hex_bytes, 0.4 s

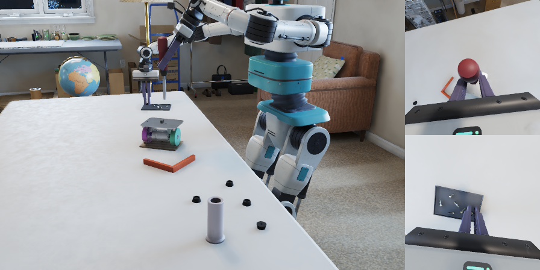R -288 543 1969, 0 100 -1, -100 0 -4, 8. L -151 255 1438, -56 82 -7, -14 0 99, 30. Base. Camera 572, 0 34 94, 100 0 0

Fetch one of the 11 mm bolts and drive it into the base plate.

81E806878809807912F43800800800800800800D73800800800
